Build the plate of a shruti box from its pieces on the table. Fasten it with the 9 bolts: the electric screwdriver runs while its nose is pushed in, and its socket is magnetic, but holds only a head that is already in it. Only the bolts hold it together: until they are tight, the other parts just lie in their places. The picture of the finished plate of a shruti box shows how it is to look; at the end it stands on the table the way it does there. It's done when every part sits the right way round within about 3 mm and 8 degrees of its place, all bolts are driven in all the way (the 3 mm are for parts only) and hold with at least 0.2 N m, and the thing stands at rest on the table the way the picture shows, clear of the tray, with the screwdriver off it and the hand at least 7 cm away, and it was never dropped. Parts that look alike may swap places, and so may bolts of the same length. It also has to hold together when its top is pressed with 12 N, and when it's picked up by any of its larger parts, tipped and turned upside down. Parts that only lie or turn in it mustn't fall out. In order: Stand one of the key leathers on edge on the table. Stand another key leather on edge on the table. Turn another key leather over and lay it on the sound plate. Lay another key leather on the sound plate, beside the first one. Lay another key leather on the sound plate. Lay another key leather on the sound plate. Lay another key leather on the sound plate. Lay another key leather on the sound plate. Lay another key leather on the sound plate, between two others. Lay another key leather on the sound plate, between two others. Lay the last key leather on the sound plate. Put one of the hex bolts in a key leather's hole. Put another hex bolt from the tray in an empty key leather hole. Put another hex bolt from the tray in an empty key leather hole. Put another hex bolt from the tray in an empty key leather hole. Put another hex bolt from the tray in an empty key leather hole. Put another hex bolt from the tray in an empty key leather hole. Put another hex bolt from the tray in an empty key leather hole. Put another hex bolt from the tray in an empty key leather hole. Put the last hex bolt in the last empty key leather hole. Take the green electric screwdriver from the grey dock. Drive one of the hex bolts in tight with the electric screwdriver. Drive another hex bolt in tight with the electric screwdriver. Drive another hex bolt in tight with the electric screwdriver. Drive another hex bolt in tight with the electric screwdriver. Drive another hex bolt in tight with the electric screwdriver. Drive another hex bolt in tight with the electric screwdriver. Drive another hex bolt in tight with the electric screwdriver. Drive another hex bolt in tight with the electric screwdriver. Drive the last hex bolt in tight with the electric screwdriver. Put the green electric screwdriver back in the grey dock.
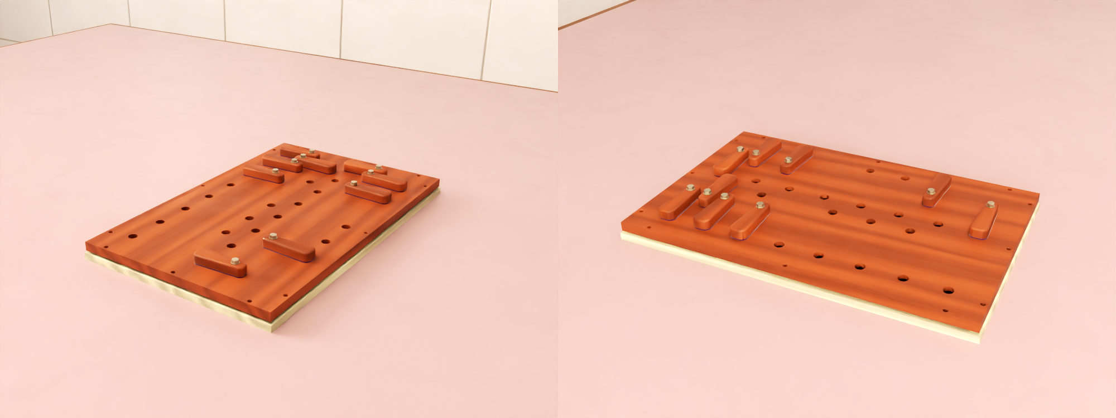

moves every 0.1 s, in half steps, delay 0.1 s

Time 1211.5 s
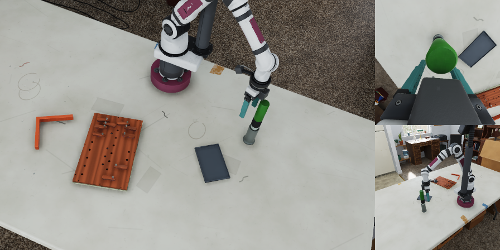C554 R584777466499600500430499428062

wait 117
R511502490
R523506478
R528508473
R528506473
R525504478
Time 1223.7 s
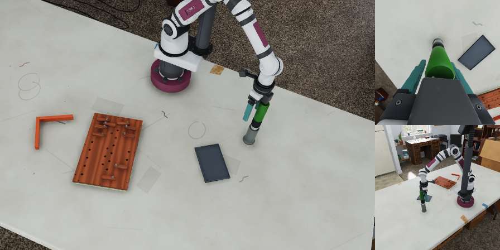C554 R588778462499600500430499428062

R521504480
R516504485
R511502490
hold
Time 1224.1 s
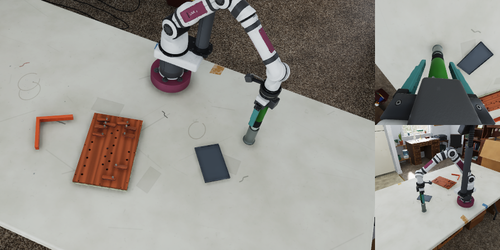C554 R592779458499600500430499429062

hold
hold
R500498500500500500460
R500500500500500500460
R500500500500500500460
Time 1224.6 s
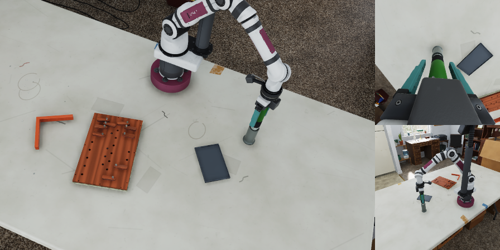C554 R593779458499600500430499428061

R500500500500500500460
R500500498500500500460
hold
hold
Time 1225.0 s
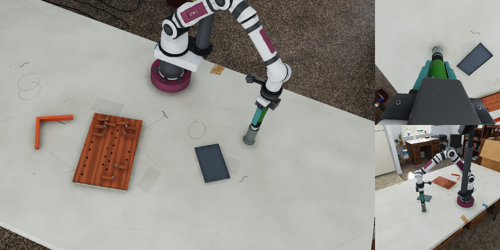C554 R593779458499600500430499428034

R500500500
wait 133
R500490500
R502474500
R502448500
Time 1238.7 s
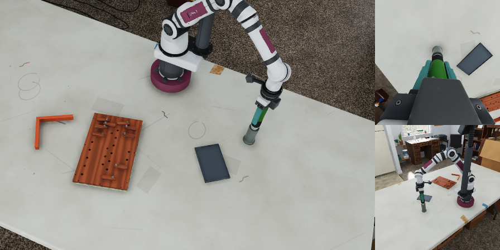C554 R593778458499600500430499429034

R500422500
R500410500
R500414500
R495434495500502500500
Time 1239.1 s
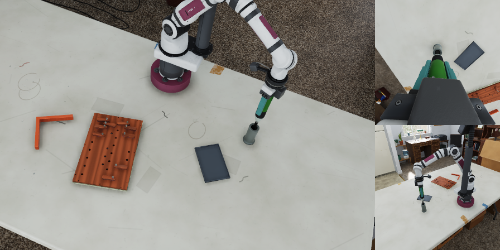C554 R593763458499600500430499429034

R486458490500504500500
R466480479500510500500
R446494464500518500500
R425502451500524500500
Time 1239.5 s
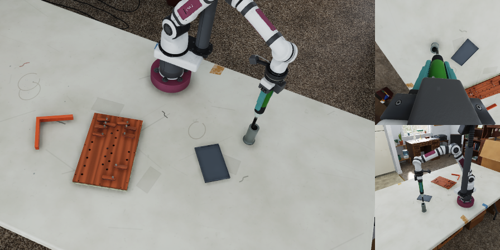C554 R588755455500600500426500432034

R412504447500526502500
R406504446500526502500
R406506446498528502500
R406506448498528502500
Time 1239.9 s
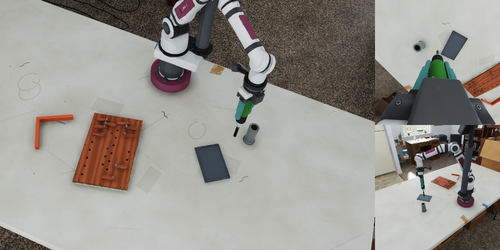C554 R570756444500600501415501447034

R405506451498526502500
R405508451500526502500
R403508451500526502500
R401508453498528502500
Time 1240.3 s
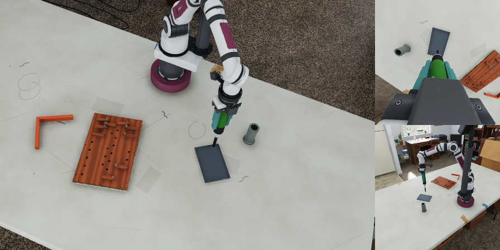C554 R550758433500600501406501465034

R400508458498528502500
R398508460498526502500
R398508460498526502500
R399506462498526502500
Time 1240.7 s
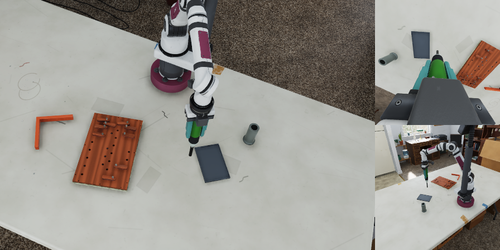C554 R529760425500600501401500483034

R399506462500526502500
R397508464500526502500
R395510466498526502500
R396510468498526502500
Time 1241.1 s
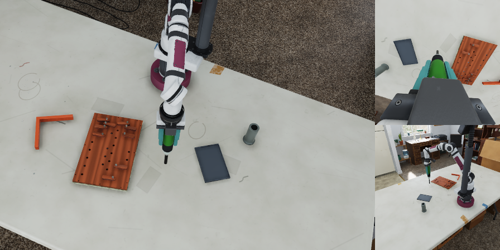C554 R508762417500600502400500502034

R396508470498526502500
R396508472498526502500
R395508475498526502500
R399510476498524502500
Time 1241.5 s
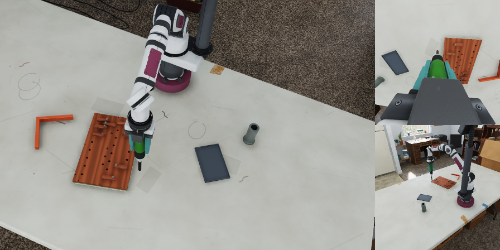C554 R486764412500600501402500521034

R405510479498524500500
R424510484500520502500
R448510490500512502500
R471506495498506502500
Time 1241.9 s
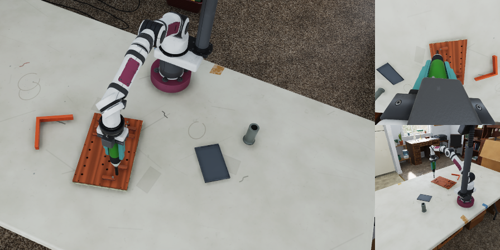C554 R468767408500600502407499536034

hold
hold
hold
hold
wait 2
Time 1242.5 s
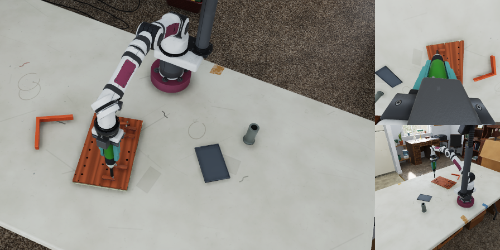C554 R466767408499600501407499537034

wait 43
R500498500
R500502502
R501506504
R501508506
R501508506
R501508506
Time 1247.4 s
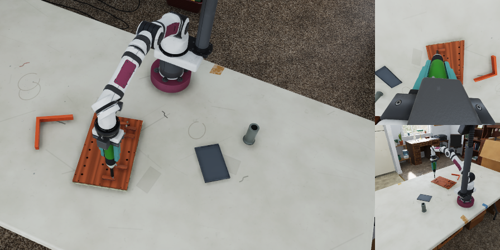C554 R466769408499600501407499537034

R501508504
R500506502
R500506500
R500504500
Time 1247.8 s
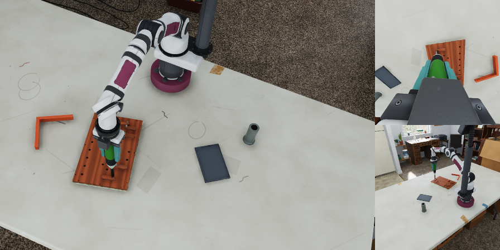C554 R466771409499600501407499537034

R500502500
R500502500
R500502500
R502502500
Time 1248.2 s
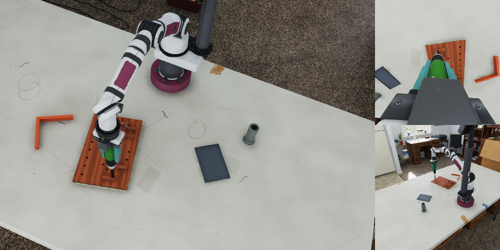C554 R466772409499600501407499537034

R502502500
R502504500
hold
R500504500
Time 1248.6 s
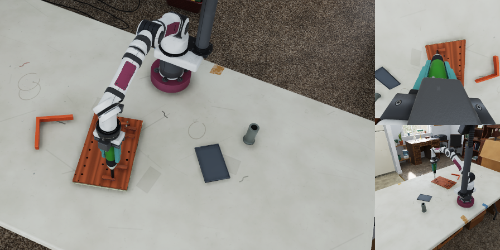C554 R466773409499600501407499537034

R500504500
R500506500
hold
hold
R500506500
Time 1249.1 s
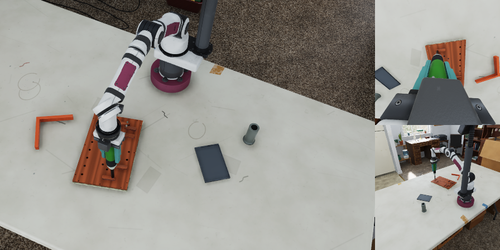C554 R466773409499600501407499537034

hold
R500506500
R500506500
hold
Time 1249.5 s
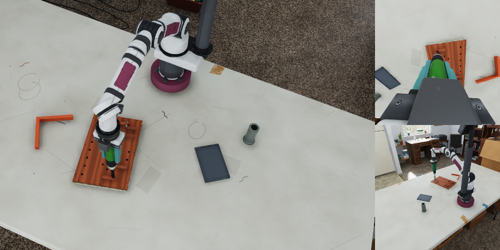C554 R466773409500600501407499537034

R500506500
hold
hold
R500506500
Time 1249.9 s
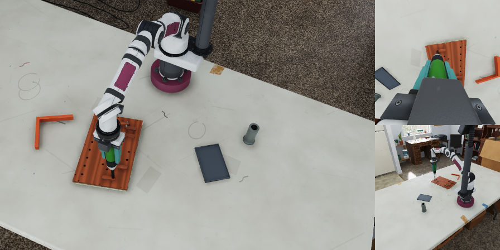C554 R466774409499600501407499537034

hold
hold
hold
hold
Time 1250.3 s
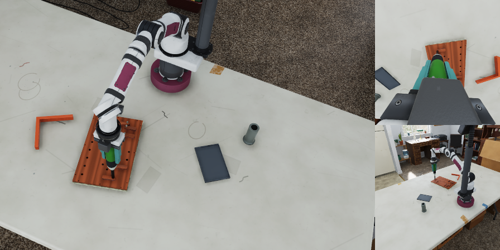C554 R466774409499600501407499537034

hold
hold
hold
hold
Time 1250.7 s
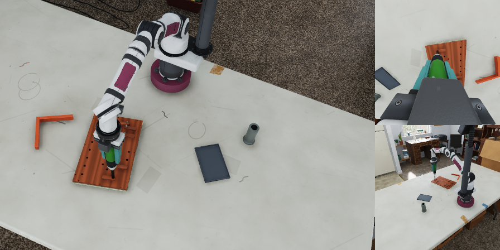C554 R466774409499600501407499537034

hold
hold
hold
hold
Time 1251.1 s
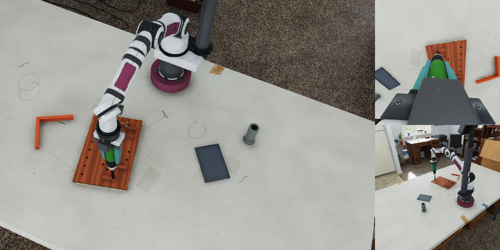C554 R466774409499600501407499537034

hold
hold
hold
hold
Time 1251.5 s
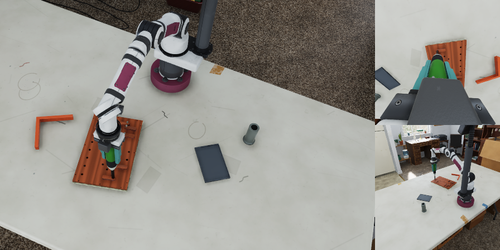C554 R466774409499600501407499537034

hold
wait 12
R500504500
R500506500
hold
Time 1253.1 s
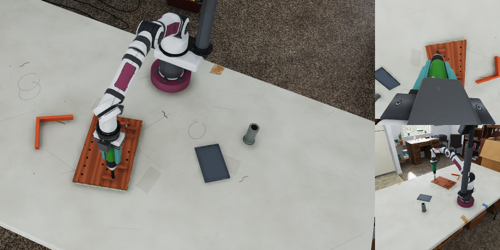C554 R466774409499600501407499537034

hold
R500506500
hold
hold
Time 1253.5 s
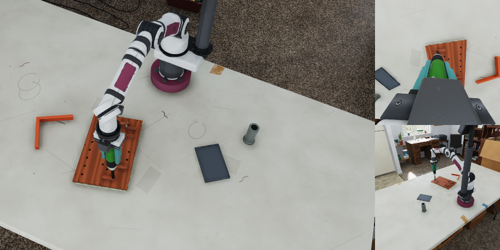C554 R466774409499600501407499537034

hold
R500506502
hold
hold
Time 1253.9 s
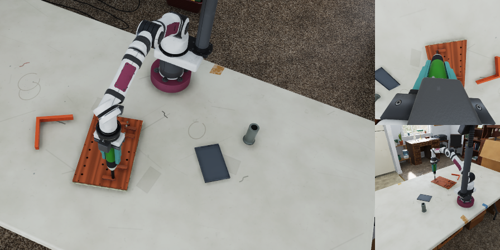C554 R467774409499600501407499537034

R500506500
hold
hold
hold
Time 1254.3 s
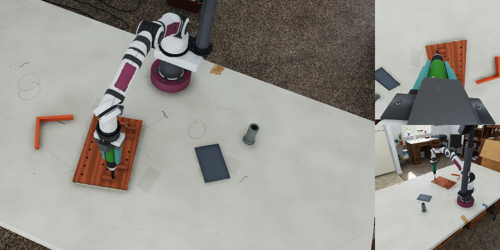C554 R467775409499600501407499537034

R500506500
hold
hold
R500506500
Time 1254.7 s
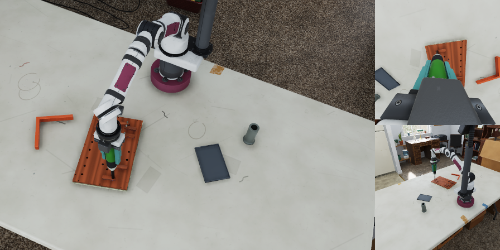C554 R467775409499600501407499537034

hold
hold
R500506500
hold
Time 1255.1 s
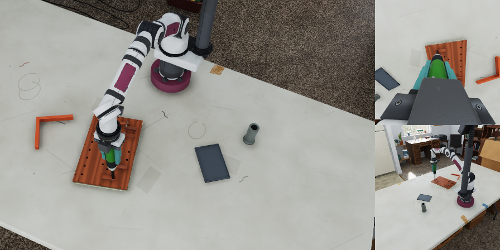C554 R467775409499600501407499537034

hold
hold
hold
hold
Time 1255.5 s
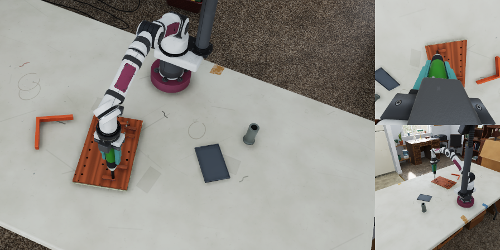C554 R467775409499600501407499537034

hold
hold
hold
hold
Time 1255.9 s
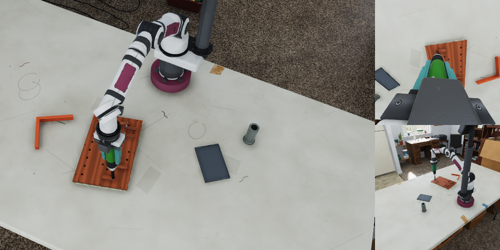C554 R467775409499600501407499537034

hold
hold
hold
R500506500
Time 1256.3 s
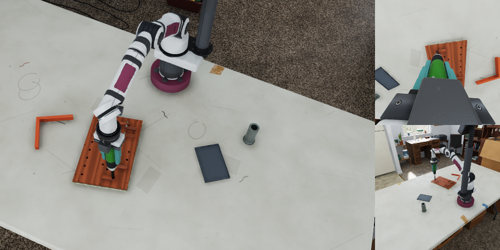C554 R466775409499600501407499536034

hold
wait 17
R500502500
R500496500
R496496501499500496500
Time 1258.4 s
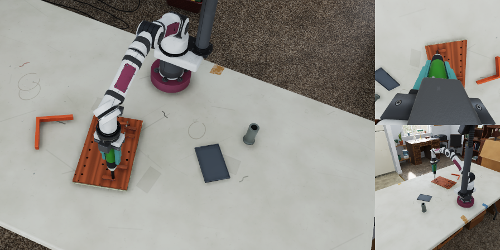C554 R467775409499600501407499537034

R492498503497500492500
R489500506496500488500
R485500507494500487500
R483500507495500485500
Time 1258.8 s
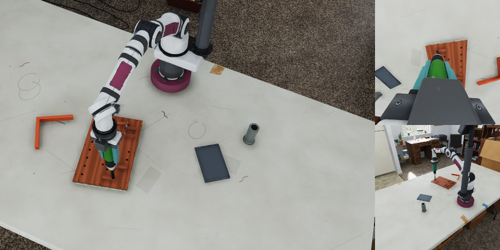C554 R465775410504600499407504537034

R483502507495500485500
R481502507493502485500
R481502507493500483500
R481502507493500483500
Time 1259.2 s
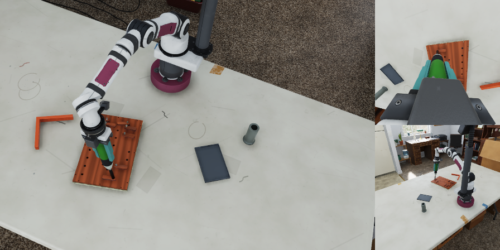C554 R461775411516599494409517537034

R481502507493500483500
R483502507493500485500
R485500507494500487500
R487500506496500488500
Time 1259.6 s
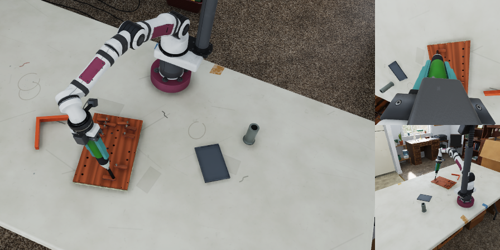C554 R458776412528596490411529535034

R487498504496502488500
R489492506
R493486505
R492482503
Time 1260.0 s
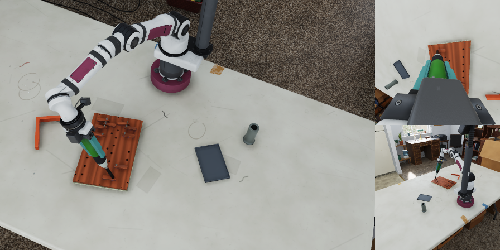C554 R455777413536593487414538535034

R492480501
R492480501
R494484503
R496490503
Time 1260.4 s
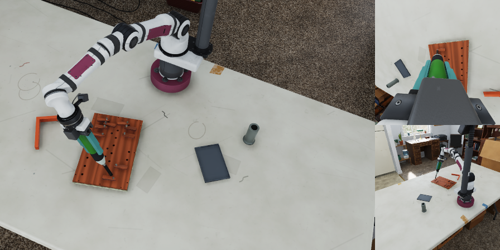C554 R454772414536593487414538535034

hold
hold
hold
R500498500500500498500
hold
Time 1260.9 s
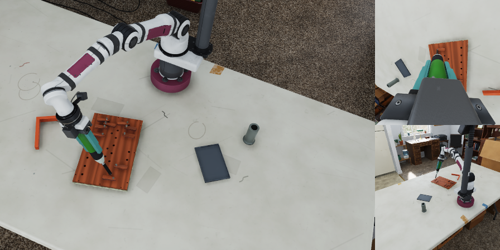C554 R453771414536593487414538535034

hold
hold
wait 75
R502492502500500502500
R507484503501500506500
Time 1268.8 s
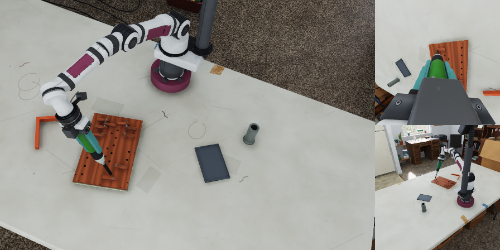C554 R453771414536592487415539535034

R519478507507500515500
R537480514512500524500
R550484518516502534500
R558486521517502540500
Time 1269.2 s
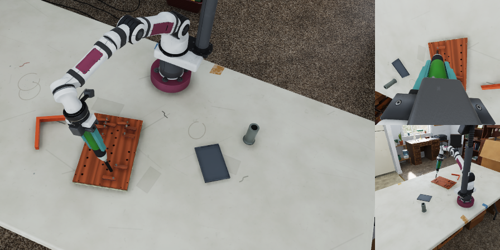C554 R456769415529595489412531536034

R550492518514502536500
R534500513510500525500
R519504507508500511500
hold
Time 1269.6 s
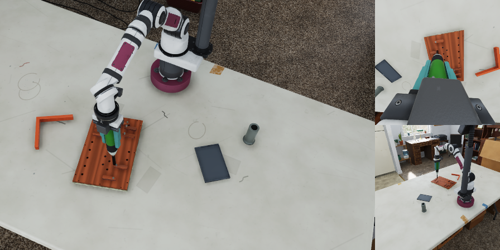C554 R466767419503600499408503539034

hold
hold
hold
R500498500
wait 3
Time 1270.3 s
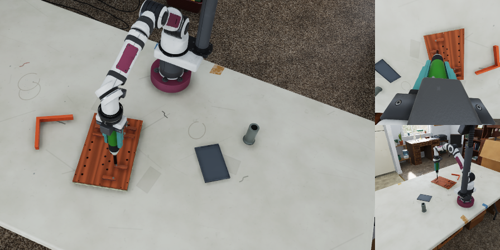C554 R468768420500600501408500539034

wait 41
R500498500
R500502502
R501506504
R501508506
R501508506
R501508504
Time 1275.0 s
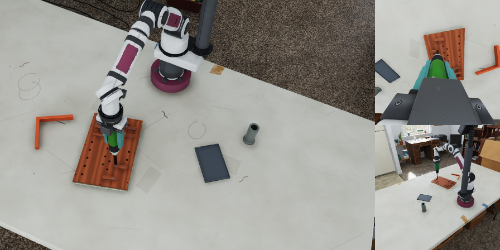C554 R468769420500600501408500539034

R501508504
R500508502
R500506500
R500504500
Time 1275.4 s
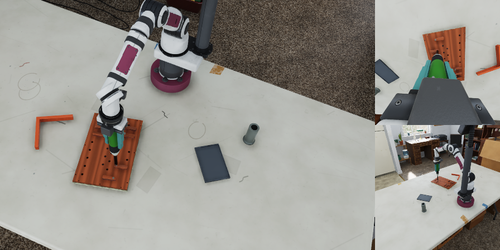C554 R468771421500600501408500539034

R500504500
hold
R502502500
R502502502
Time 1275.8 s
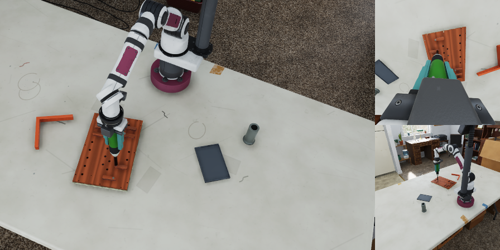C554 R468772421500600501408500539034

R502504502
hold
R500506502
hold
